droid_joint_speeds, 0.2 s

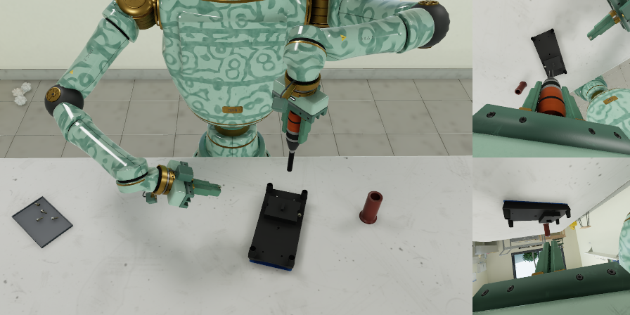R joints 58 40 -69 92 138 -64 119, 451 -47 915, -16 87 -46, -98 -20 -5, 3. L joints 118 35 -95 107 144 -112 59, 444 132 1103, 0 0 -100, -75 -66 0, 37. Torso joints 323. Base. Camera 1160 -12 1772, -69 2 -72, 1 100 1

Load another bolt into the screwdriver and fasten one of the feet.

[-0.16, -0.54, 0.12, -0.25, 0.16, 0.21, -0.14, 1.00, 0.00, 0.00, 0.00, 0.00, 0.00, 0.00, 0.00, 1.00, 0.000, 0.000, 0.000, 0.00]
